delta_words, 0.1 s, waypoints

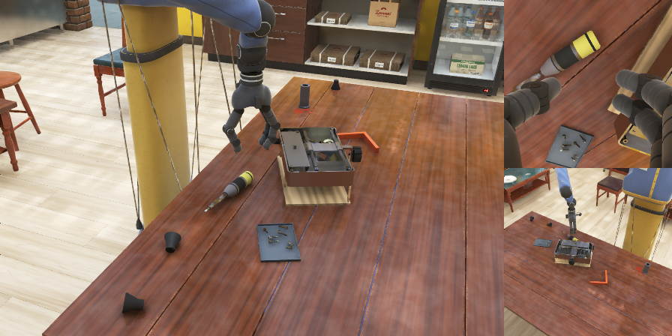R 2 604 1236, 0 100 0, 92 0 40, 59, tips 0 -42 176, 15 40 178, -15 40 178. Base. Camera 757, 0 48 87, 100 -1 0

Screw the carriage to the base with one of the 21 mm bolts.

R left 10 down 12 near 4 cw 13t500500500i500500500m500500500 B500500500
